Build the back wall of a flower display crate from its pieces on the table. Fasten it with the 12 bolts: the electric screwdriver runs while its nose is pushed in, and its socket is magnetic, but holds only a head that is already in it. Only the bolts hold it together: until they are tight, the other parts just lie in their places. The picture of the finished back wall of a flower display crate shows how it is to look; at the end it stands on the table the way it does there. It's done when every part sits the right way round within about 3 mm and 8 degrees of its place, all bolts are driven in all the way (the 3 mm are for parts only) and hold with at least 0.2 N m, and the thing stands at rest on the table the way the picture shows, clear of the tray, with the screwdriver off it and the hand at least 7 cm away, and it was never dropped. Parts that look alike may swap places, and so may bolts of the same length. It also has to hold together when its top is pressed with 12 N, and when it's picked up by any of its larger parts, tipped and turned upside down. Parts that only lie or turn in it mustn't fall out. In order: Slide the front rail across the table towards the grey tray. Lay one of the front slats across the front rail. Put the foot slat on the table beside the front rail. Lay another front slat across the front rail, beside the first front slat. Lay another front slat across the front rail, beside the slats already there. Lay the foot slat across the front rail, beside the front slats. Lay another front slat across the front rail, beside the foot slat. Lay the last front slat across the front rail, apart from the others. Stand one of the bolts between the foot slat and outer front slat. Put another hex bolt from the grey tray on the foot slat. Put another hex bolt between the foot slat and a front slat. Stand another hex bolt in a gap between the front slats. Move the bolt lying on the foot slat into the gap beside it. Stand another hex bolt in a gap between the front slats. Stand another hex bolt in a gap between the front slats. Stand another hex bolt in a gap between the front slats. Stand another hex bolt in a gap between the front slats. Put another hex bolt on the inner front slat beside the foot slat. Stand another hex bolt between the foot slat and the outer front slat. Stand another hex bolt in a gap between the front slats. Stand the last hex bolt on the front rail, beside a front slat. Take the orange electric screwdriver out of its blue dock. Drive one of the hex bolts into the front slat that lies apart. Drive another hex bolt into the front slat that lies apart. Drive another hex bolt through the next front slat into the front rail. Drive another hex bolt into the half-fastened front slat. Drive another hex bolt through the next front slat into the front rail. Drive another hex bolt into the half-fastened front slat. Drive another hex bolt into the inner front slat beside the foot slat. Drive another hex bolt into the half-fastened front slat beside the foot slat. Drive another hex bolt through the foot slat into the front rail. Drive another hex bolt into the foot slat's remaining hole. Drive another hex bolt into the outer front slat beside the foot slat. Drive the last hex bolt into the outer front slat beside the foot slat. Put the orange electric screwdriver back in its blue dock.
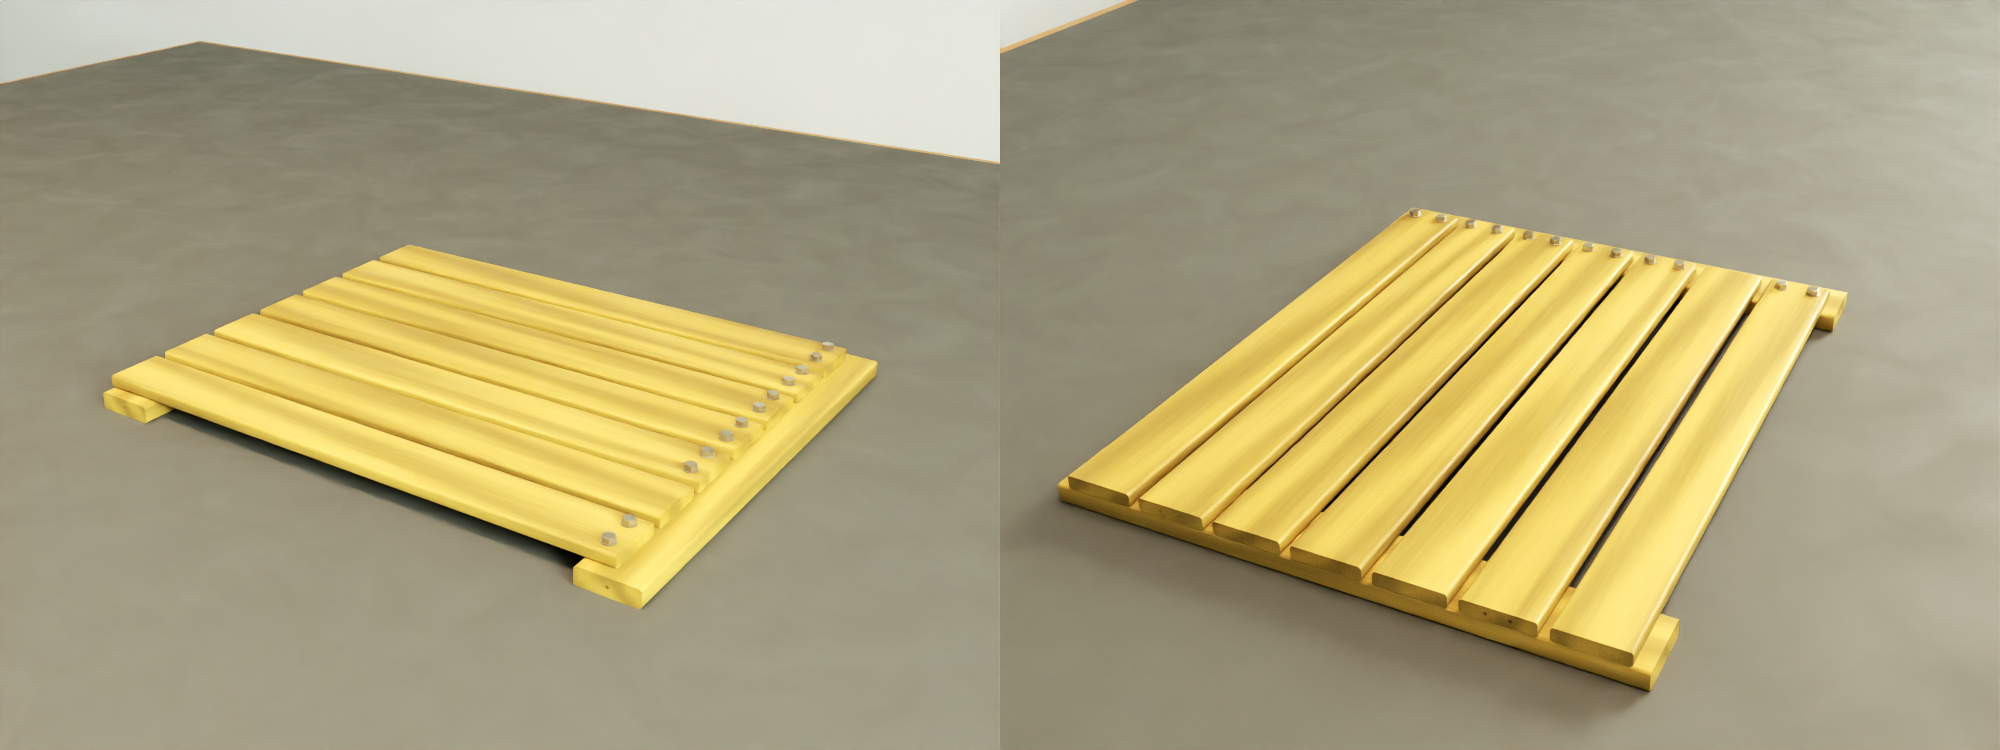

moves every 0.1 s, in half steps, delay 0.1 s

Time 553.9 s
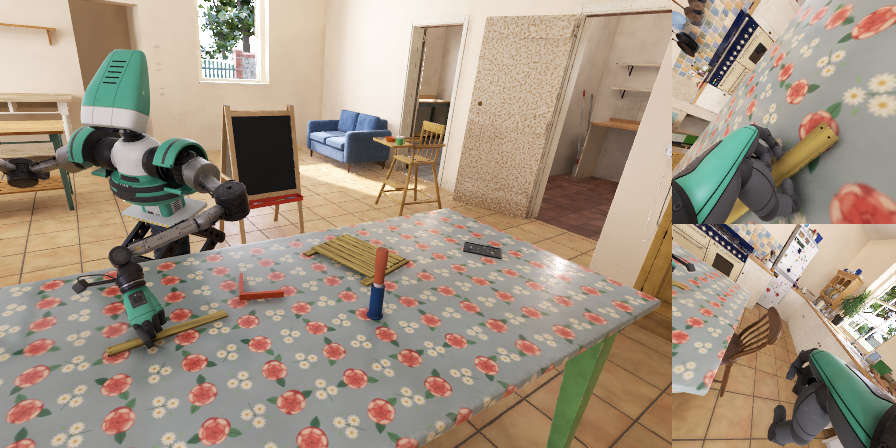C522 R223598499506597475522475406024t516520607i516574608m507544574r490540566l478539560e203606601 L388661440514599510440500580019t517477607i517431607m506455563r490457556l478458551e426591514

Li499493500m500502507r500501503l500501503
Lm500502508r500501506l501502505
Lm500500506l500500503
Lt500499500m500500504r500500503l500500503
Lr500500502l500500502
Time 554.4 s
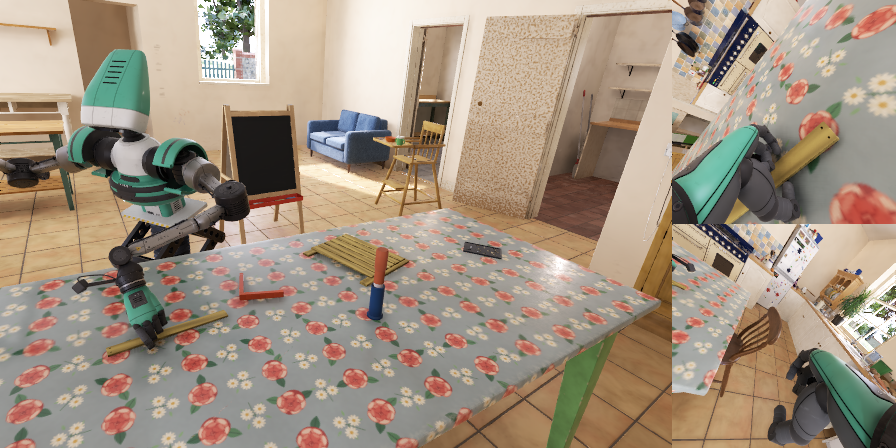C522 R223598499506597475522475406024t516520607i516574608m507544574r490540566l478539560e203606601 L389661440514599510440500580026t516481606i516423607m506457572r490459563l478460556e426591514

Li500500501m500500501r500500502
Ll500500501
Li500501501r500500502l500500501
Lr500501502l501501501
Li500501501r500501501
hold
Li500502500
hold
hold
hold
Li500501500
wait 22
Li500500501
hold
hold
hold
hold
hold
hold
hold
hold
hold
Li500499500
hold
hold
hold
hold
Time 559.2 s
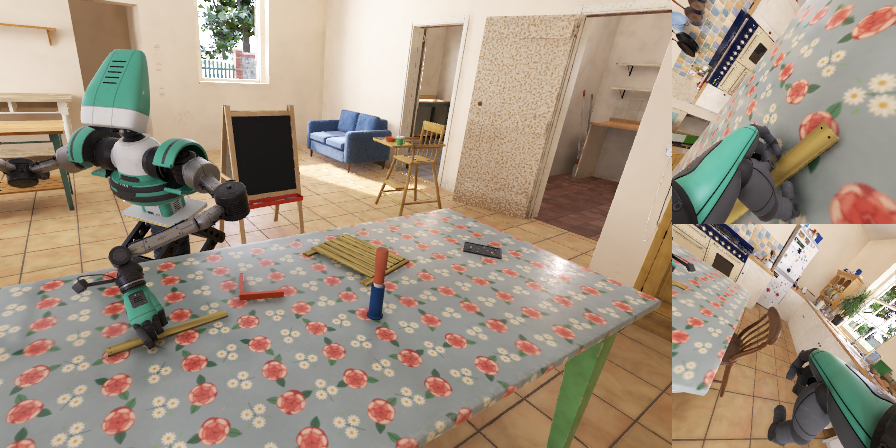C522 R223598499506597475522475406024t516520607i516574608m507544574r490540566l478539560e203606601 L389661440514599510440500580024t516480607i516425608m506457574r490460566l479461559e426591515

L500500500
hold
hold
hold
hold
hold
hold
hold
hold
Li499500500
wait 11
L500498500i500501500
L500494500
L500484500
L498472502i500499500
L496462503500502500500i500499500
L493454504500506500500
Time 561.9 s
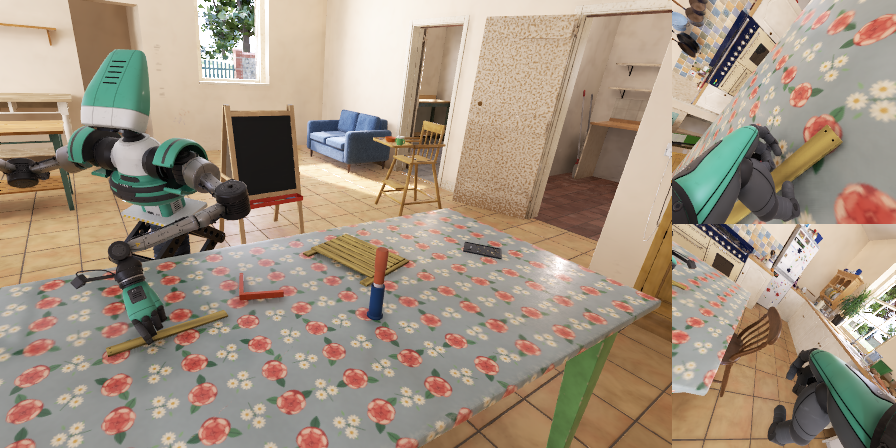C522 R223598499506597475522475406024t516520607i516574608m507544574r490540566l478539560e203606601 L388657440514599510440500580024t516480607i516426607m506457574r490460566l479461559e426590515

L487450505498512502500
L479448506496518503500
L471454510496526503500
L464458512495534505500
L458460513495538507500
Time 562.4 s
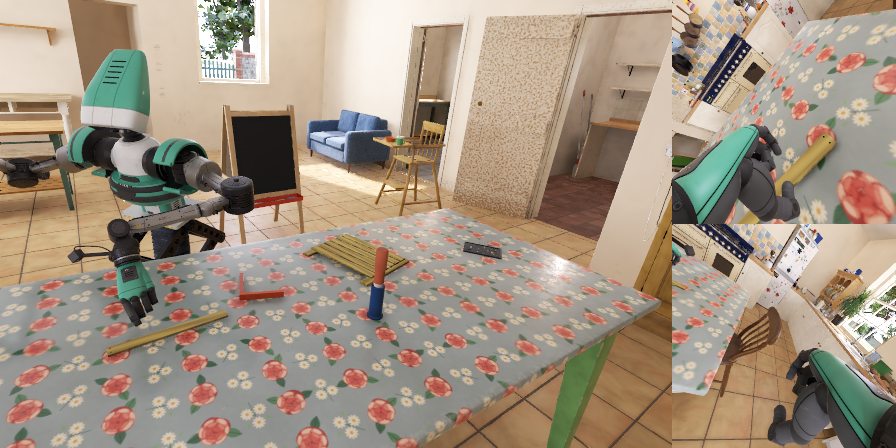C522 R223598499506597475522475406024t516520607i516574608m507544574r490540566l478539560e203606601 L383644442513599505455501589024t516480607i516425608m506457574r490460566l479461559e429587518

L457460511495538505500
L457460511495536505500
L460460513495536507500
L460460513493538508500
L460460513493538506500
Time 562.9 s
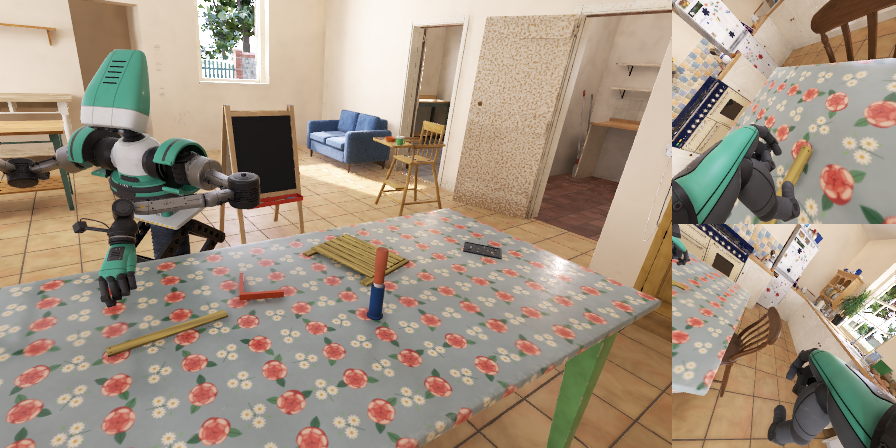C522 R223598499506597475522475406024t516520607i516574608m507544574r490540566l478539560e203606601 L371633445508600496488505599024t516480607i516425608m506457574r490460566l479461559e433585522

L458458513495536505500
L458456513495536507500
L458458513495538507500
L460458513493538508500
L462460512493538508500
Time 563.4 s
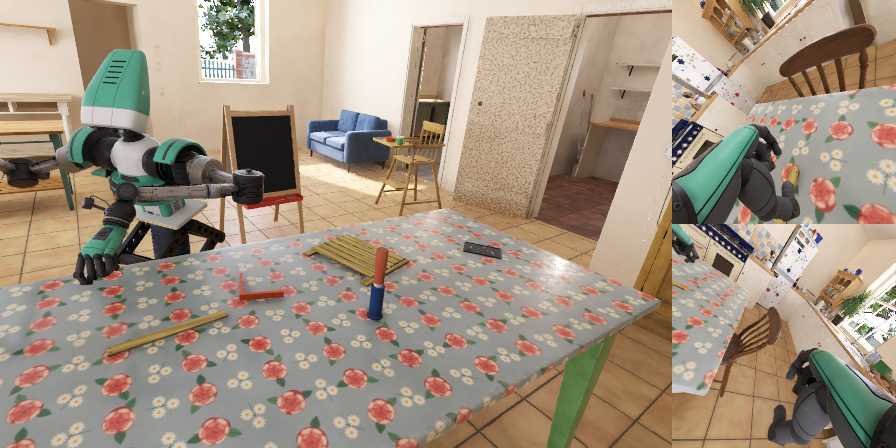C522 R223598499506597475522475406024t516520607i516574608m507544574r490540566l478539560e203606601 L359622448501599489522510597024t516480607i516425608m506457574r490460566l479461559e435583525

L462460512495536505500
L459460511495536505500
L459458509495538507500
L459458509495538507500
L457458511493536508500
